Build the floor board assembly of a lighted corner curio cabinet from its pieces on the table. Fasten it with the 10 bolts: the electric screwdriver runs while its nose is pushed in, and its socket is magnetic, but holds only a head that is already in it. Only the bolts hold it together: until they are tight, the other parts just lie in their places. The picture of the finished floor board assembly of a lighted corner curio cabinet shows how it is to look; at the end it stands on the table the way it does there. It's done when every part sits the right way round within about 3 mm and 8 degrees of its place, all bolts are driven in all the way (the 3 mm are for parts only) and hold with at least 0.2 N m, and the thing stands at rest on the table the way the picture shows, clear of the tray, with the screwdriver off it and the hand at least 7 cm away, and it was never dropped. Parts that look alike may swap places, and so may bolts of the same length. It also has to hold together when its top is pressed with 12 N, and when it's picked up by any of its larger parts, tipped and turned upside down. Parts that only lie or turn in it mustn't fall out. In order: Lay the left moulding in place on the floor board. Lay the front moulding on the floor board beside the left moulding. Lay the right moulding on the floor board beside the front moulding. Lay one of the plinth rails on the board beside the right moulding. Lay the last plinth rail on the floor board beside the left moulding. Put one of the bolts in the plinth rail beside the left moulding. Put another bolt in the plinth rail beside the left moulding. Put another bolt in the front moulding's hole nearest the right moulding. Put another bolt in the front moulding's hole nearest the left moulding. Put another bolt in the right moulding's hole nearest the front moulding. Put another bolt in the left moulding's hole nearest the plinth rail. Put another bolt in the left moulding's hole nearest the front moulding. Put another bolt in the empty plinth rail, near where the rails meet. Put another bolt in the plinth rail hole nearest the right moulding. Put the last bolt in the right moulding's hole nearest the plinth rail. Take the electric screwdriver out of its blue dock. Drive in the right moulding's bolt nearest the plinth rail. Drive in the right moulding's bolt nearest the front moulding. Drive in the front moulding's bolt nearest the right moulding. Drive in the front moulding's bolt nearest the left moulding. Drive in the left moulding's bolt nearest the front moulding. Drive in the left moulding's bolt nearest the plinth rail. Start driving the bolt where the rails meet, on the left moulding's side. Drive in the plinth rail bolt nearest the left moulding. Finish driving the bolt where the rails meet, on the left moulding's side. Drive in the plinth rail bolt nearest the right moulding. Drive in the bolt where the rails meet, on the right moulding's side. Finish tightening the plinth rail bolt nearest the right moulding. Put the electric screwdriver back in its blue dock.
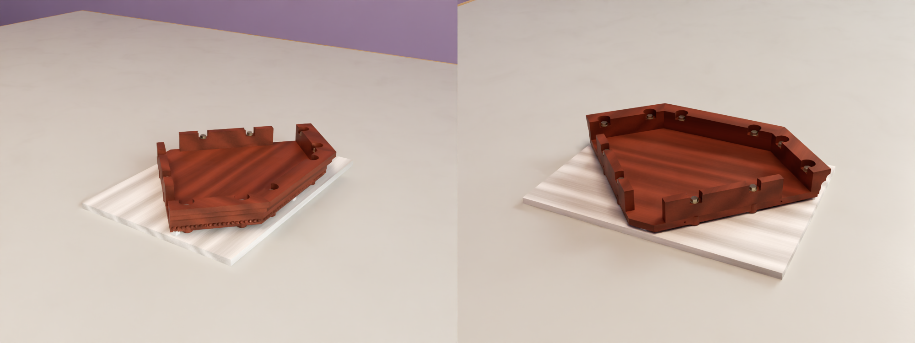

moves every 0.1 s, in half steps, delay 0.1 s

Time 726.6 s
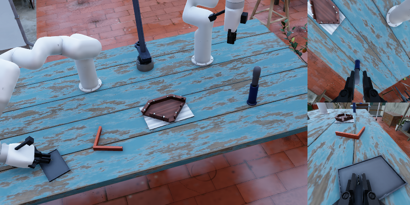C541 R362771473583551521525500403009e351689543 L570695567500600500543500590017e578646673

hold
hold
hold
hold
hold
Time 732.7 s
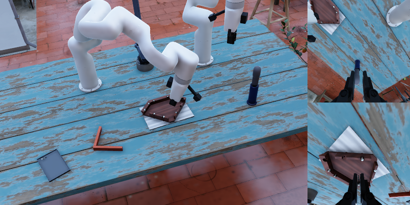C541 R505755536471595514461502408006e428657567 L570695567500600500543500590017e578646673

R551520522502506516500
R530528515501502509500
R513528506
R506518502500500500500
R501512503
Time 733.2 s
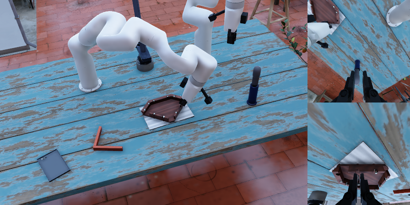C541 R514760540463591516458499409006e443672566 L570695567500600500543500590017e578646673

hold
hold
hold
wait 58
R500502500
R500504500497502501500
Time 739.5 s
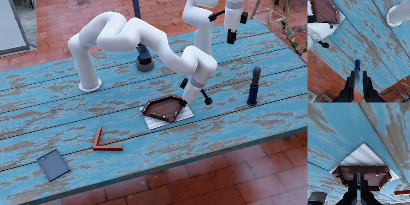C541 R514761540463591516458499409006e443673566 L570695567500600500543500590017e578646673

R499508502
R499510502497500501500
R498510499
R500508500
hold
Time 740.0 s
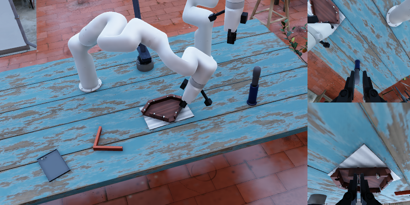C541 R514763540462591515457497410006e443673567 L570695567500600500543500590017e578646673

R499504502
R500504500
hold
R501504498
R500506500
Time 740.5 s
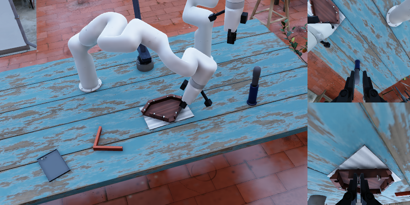C541 R514764540462591515457497410006e443673566 L570695567500600500543500590017e578646673

R497508501
R499506502
R500504500
hold
hold
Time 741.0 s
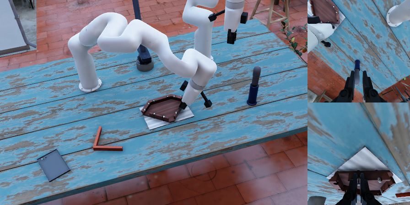C541 R514766541462591515457497410006e444674566 L570695567500600500543500590017e578646673

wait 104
R500500500500500500514
R500500500500500500506
hold
hold
hold
R500498500
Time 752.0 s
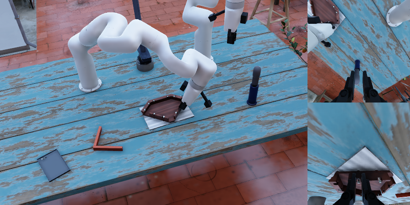C541 R514766541462591515457497410012e444674566 L570695567500600500543500590017e578646673

R501494498
R503484499
R503474499
R495466496501498498500
R481462488502496496500
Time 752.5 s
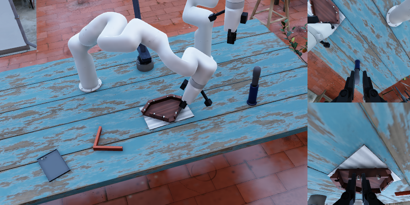C541 R514763540462591515457497410012e443673567 L570695567500600500543500590017e578646673

R457468477501494494500
R439476474499490491500
R422490469500486489500
R411498464502484490500
R402504460502484490500
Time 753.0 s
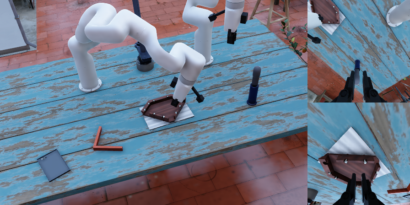C541 R505756536466593512463499407012e431659567 L570695567500600500543500590017e578646673

R405504464501484487500
R405502462502484486500
R405504462501486487500
R406506464501486487500
R407502462501484487500
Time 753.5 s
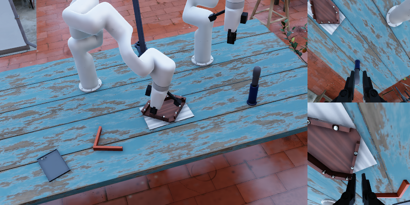C541 R477757525476597509479504402012e414647572 L570695567500600500543500590017e578646673

R404502459501484487500
R402500460501484487500
R401500458501484487500
R402500460501484487500
R403500458500484489500
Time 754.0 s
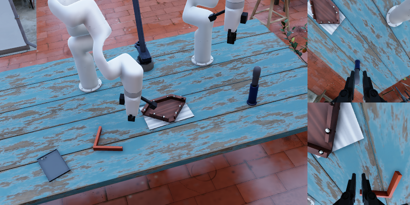C541 R452757515486599507495506400012e402640579 L570695567500600500543500590017e578646673

R403500458501484487500
R404502461501484487500
R402504460501486487500
R407500462501484487500
R403500463500484489500
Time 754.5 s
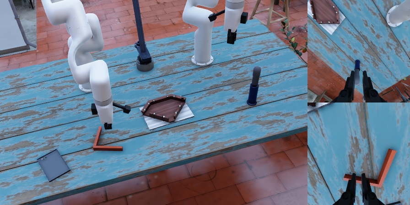C541 R426758505496600506510507401012e395638582 L570695567500600500543500590017e578646673

R407500462500484489500
R407502462501484487500
R405504462501484487500
R411506460501484487500
R408508461503486488500
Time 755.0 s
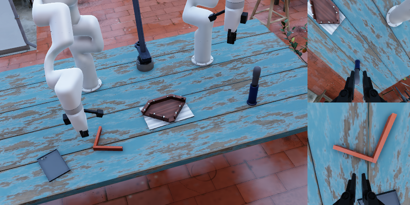C541 R401758495507600507525505403012e390639579 L570695567500600500543500590017e578646673

R404508461501486487500
R405506462500484489500
R405506464500484489500
R408506465501484487500
R406508466501486487500
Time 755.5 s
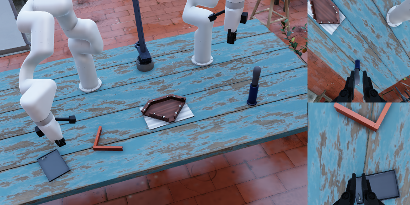C541 R376760485516598510540503408012e382644568 L570695567500600500543500590017e578646673

R426514469500486489500
R446524475501490494500
R465530485502494496500
R480528491
R493522495498498499500
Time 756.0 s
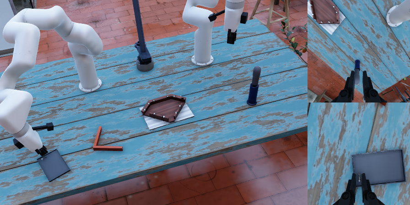C541 R358765478523596513549500413012e373653558 L570695567500600500543500590017e578646673

R498518499
R500508500
hold
hold
R500500500
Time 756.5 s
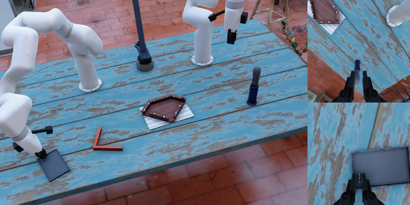C541 R357768478523596513550500413012e372654556 L570695567500600500543500590017e578646673

hold
hold
R500500500
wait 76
R500500500502500501500
R501502498506498502500
R503504497508494506500
R505508498510492507500
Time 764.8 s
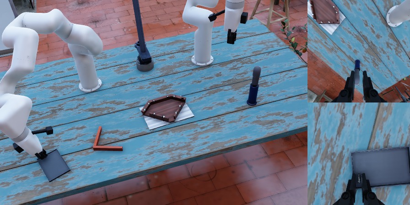C541 R357769477522596515550502414012e372655556 L570695567500600500543500590017e578646673

R503508499510492507500
R499510502509496504500
R498506499506498502497
R500506500502496501500
R502502496499492502500
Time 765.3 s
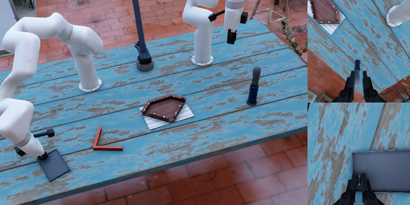C541 R357771477517596523554511417012e373658552 L570695567500600500543500590017e578646673

R503500497500486500500
R506500496500480500500
R503500497500480500500
R502498496498484499500
R501500498495490496500
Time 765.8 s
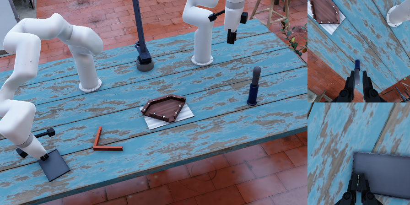C541 R358771476513596525566510425008e373659551 L570695567500600500543500590017e578646673

R498500499492496492500
R497502501491500492500
R498502499491500492500
R497504501493500495500
R500504500497500497500
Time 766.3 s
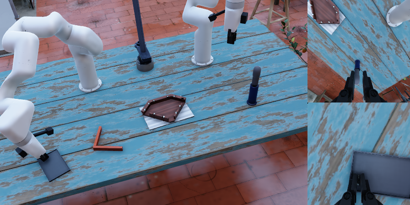C541 R358771476518596519569502427008e371658553 L570695567500600500543500590017e578646673

R503506499
hold
R500500500
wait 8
R498500499500500500495
hold
R497500501500500500492
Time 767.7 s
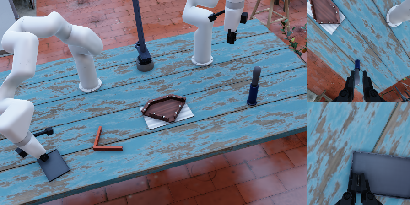C541 R358772476519596518569500427008e371658553 L570695567500600500543500590017e578646673

R499496502
R500500500
hold
hold
hold
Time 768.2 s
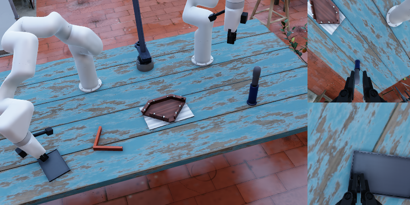C541 R358772476519596518569500427006e371658553 L570695567500600500543500590017e578646673

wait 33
R500496500
R500492500500502500500
R503486499500506500500
R504486500500512500500
R508486501500520500500
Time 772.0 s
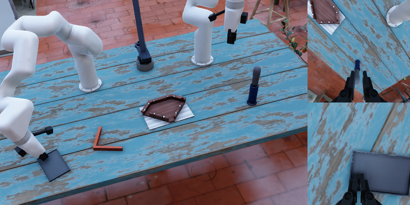C541 R358770476520596517566500425006e371657554 L570695567500600500543500590017e578646673

R509488504500528500500
R512492503500532500500
R514498504501534498500
R514500504500534500500
R510502502500530500500
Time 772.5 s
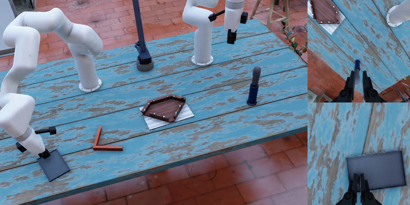C541 R361768477524596512544500410006e372654557 L570695567500600500543500590017e578646673

R510506502500522500500
R506510502500514500500
R504510500
R502508501
hold
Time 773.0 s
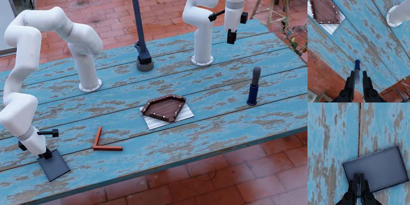C541 R363769477525596508530500405006e373653558 L570695567500600500543500590017e578646673

R500502500
hold
hold
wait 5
R500502500
R501504498
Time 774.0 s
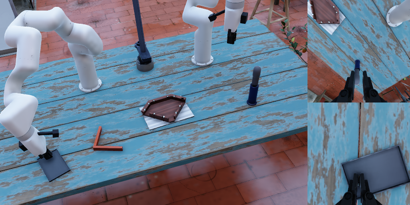C541 R363770477525596508530500405006e373653557 L570695567500600500543500590017e578646673

R501506498
R501504498
R500504500
R500504500
R499506502
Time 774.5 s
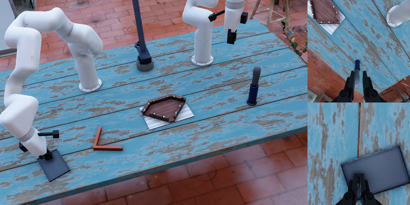C541 R363771477525596508530500405006e373654557 L570695567500600500543500590017e578646673

R499506502
R499506502
hold
R500500500
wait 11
R501500503500500500515
R501500503500500500507
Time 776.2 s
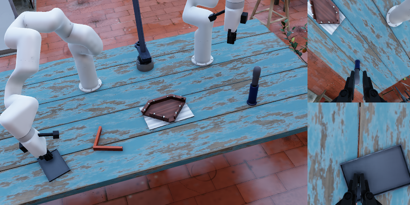C541 R363772477525596508530500405006e373654556 L570695567500600500543500590017e578646673

hold
hold
R500500500
R500496500
R500492500
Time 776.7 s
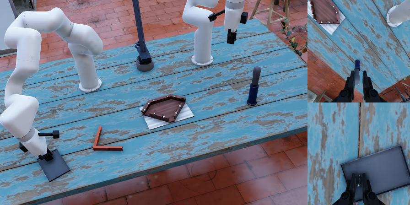C541 R363772477525596508530500405013e373654557 L570695567500600500543500590017e578646673

R500488500500502496500
R500488500502502490500
R496488498505502483500
R497492497508500477500
R494498499511500470500
